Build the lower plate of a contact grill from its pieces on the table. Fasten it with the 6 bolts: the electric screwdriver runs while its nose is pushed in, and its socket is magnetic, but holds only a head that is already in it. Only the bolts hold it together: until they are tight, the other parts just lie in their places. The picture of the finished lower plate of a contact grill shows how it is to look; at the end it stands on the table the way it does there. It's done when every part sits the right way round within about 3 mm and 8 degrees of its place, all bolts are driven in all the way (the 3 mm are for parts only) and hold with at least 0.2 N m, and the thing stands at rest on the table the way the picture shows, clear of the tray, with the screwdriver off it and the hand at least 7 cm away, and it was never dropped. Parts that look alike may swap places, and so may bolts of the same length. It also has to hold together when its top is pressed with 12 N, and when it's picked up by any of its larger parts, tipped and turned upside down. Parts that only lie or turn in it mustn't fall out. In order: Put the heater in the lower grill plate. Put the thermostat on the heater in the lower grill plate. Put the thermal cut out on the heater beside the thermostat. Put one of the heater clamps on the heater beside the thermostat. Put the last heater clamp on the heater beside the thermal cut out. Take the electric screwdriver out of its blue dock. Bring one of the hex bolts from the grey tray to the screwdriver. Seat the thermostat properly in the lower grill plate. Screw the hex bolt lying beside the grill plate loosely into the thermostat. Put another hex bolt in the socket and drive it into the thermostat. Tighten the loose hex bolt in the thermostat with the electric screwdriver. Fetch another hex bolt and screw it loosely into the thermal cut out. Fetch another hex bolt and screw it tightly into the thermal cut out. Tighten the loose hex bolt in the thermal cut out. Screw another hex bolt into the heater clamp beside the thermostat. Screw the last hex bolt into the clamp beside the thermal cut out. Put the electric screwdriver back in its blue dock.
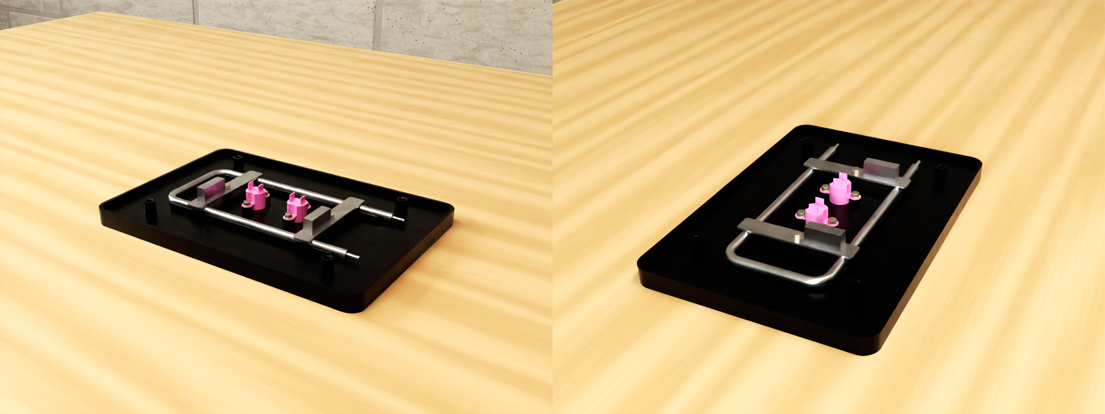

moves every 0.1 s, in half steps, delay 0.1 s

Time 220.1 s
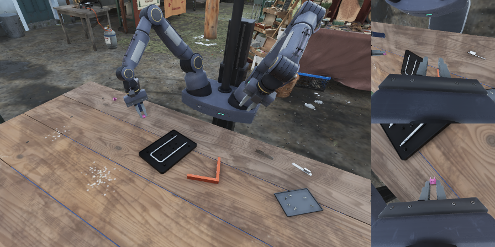C539 R455657459538590479413527459015e459554525 L559621428468585542582547467026e617541461

R608462467471492459500 L394526511535496526500
R608458464470492458500 L394526508535498526500
R605458464470492458500e477520501 L395526505535498526500
R601460465469494460500 L393530503533496524500
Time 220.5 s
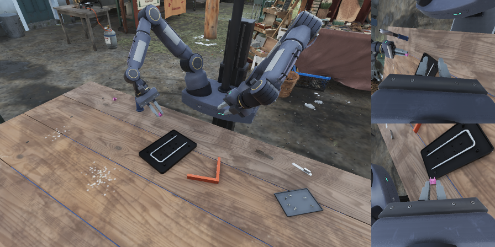C539 R477649451563570466426541448015e455556528 L537626429454566560573566482026e606549443

R595464470472496463500 L393530503533496524500
R577470477478498471500 L399526504533496524500
R560476481482498479500 L407524510529498522500
R538484489487498485500 L425522516521498516500
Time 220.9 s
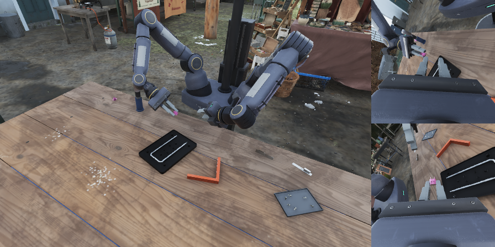C539 R494643445577548458437547438015e451561527 L518632430445544571562578499026e598560430

R520492496 L444516523513498510500
R507496499497500497500 L457514533
L467512535503498503500
L478508529
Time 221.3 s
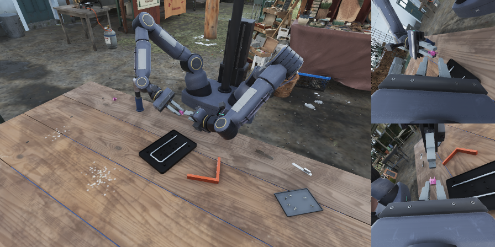C539 R499641444580540456440547435015e449563527 L504636434442531575556582509026e590569424

L487506519
hold
hold
hold
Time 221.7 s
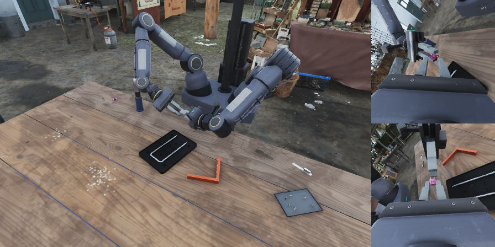C539 R499641444580540456441547435015e449563527 L501638438441530575555583510026e588570424

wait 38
L500500506
L496502511500502500500
L494504518
L493506519
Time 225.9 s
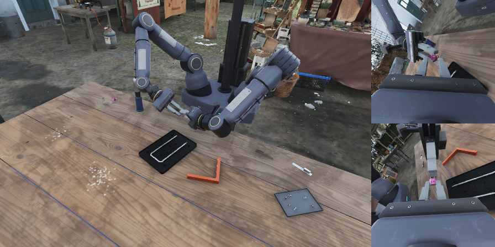C539 R499641444580540456440547435015e449563527 L500638440442531575556583509026e588570424

L493504516
L493502514
L495500509
L497500505
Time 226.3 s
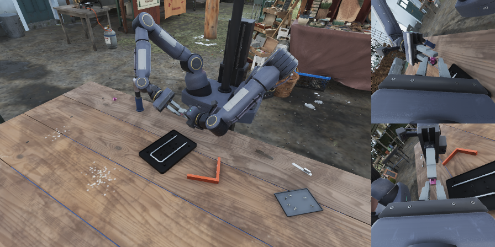C539 R499641444580540456441547435015e449563527 L498639443442530576556583509026e587570424

hold
hold
L503498500500500500474
hold
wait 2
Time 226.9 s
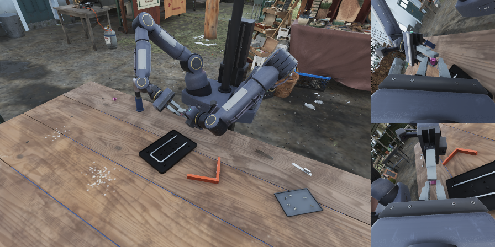C539 R499641444580540456441547435015e449563527 L498639443442530576556583509026e586570424

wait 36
R501498502500500500515
R501498502500500500511
hold
hold
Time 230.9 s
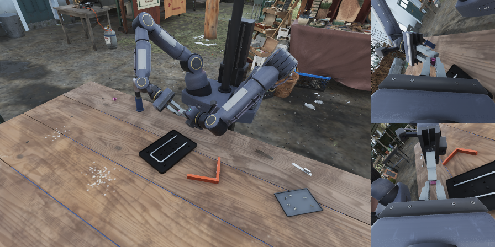C539 R499641444580540456441547435015e449563527 L498639443442530576556583510012e586570424

hold
hold
R498498504 L504496499
R491494508 L511494491
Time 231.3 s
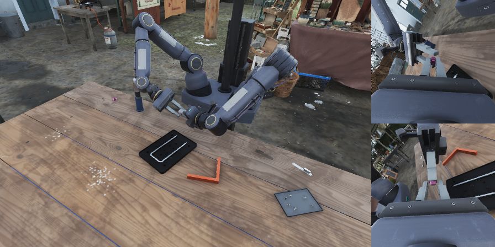C539 R499641444580540456441547435026e449563527 L498639443442531575556583509012e586570424

R477486516 L513496481493500498500
R459476526503500500500 L509508474481502493500
R443468538508504504504 L498524470464506486500
R433458548518506506500 L485542466447508477500
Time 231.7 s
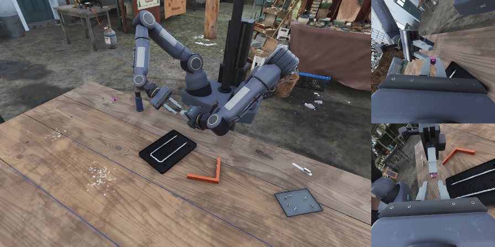C539 R494639446580540456440548435026e450561530 L500639439443536574557582505012e587569425

R431452555525510508500 L473554465436510473500
R430448559530512508500 L466562463427514469500
R430448559533514509500 L465564464428516467500
R426450562533516509500 L468562465432516466500
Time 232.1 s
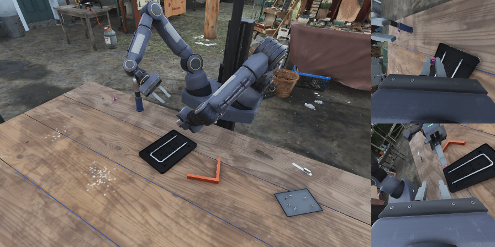C539 R479629457575552458434554448030e460551539 L495650432459573554570564467012e575563433

R422454566535518510500 L473556468440516469500
R420458570536520512500 L480550473453514475500
R420464570536522512500 L486548478465510480500
R422474568534524513500 L491548486476508487500
